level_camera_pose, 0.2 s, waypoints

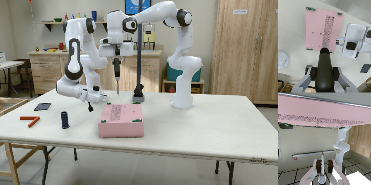R -212 424 1301, 95 28 16, -18 4 98, 12. L -133 215 1311, 1 100 -3, -98 1 -18, 32. Camera 617, 0 29 96, 100 1 0
R447606575595528516482504598012 L467554578501600497402501482032

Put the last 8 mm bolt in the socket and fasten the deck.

R439609579592537516477515596012 L467554578501600497402501482000
